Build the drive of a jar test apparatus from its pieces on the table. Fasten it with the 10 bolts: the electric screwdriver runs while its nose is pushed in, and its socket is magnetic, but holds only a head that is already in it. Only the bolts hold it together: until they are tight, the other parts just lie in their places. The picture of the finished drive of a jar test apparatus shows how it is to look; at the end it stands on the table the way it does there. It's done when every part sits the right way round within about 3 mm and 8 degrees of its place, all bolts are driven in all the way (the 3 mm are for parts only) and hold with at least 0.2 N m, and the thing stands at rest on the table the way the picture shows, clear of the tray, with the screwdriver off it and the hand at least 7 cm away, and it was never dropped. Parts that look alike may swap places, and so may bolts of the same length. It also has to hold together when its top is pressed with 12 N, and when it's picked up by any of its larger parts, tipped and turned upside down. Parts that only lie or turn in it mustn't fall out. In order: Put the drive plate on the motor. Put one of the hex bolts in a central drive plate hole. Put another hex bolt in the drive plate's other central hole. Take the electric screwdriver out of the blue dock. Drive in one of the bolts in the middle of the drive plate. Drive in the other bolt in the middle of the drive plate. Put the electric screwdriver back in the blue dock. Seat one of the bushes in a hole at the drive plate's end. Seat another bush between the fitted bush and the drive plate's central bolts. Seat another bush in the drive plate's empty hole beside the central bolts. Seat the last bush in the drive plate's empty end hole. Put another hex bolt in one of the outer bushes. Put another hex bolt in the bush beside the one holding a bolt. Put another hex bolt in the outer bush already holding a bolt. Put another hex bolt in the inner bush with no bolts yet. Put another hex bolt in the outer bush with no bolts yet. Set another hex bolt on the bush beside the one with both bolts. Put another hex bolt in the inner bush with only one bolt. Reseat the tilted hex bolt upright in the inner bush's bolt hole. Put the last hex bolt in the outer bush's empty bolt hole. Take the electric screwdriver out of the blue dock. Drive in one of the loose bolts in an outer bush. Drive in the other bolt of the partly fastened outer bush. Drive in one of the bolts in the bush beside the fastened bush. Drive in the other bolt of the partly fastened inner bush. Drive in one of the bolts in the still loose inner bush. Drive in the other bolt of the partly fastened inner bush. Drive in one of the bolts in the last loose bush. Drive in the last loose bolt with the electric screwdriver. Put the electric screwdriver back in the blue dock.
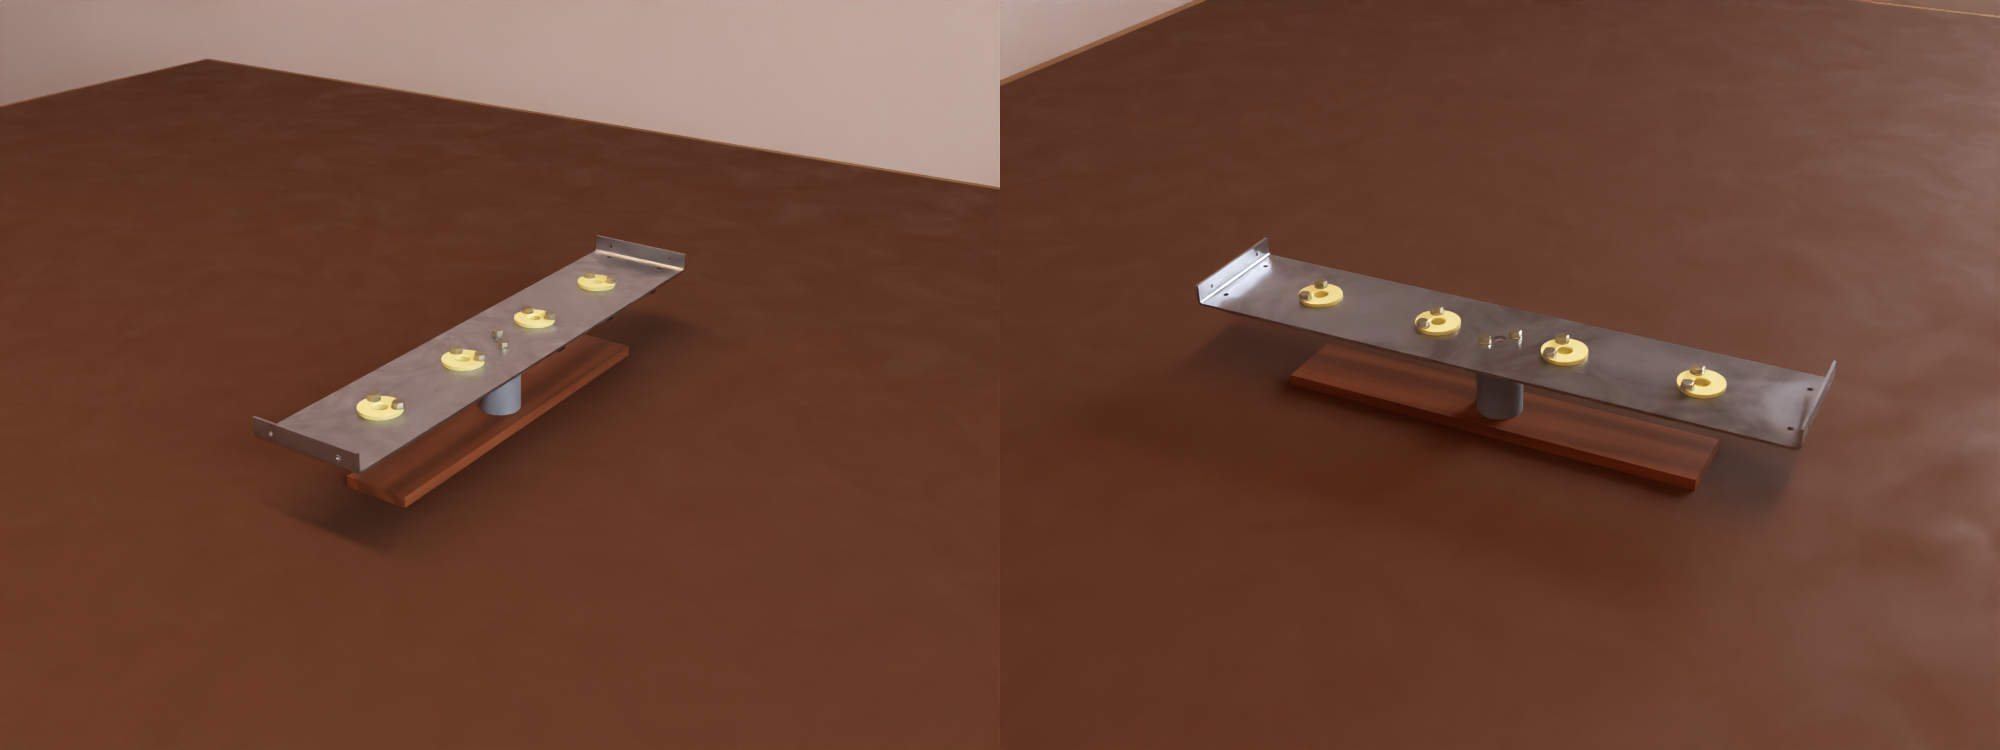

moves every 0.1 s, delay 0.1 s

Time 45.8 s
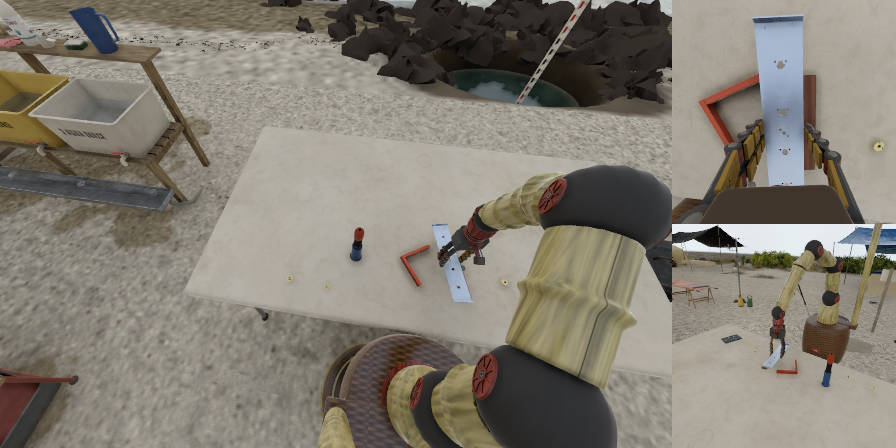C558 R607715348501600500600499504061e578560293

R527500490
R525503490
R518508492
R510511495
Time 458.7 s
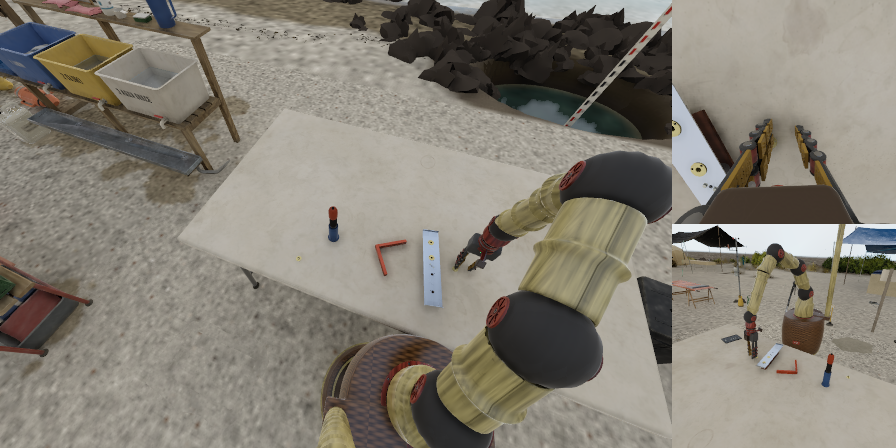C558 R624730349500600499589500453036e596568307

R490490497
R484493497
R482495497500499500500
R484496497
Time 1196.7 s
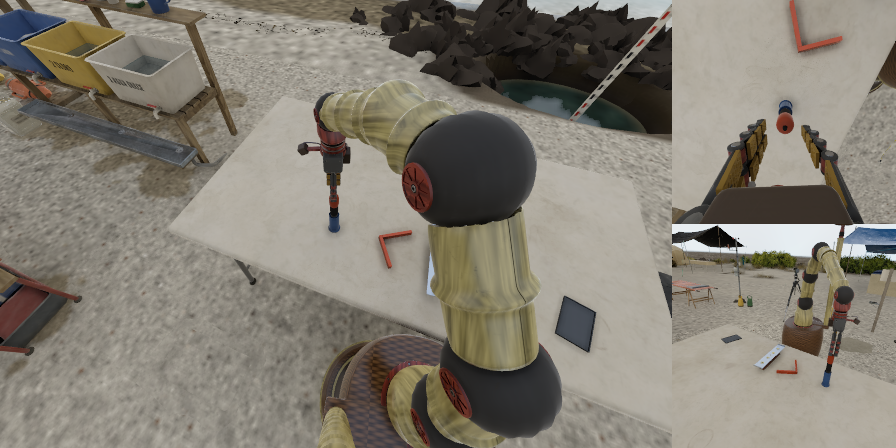C558 R498658383500600502500502400056e532543292

done
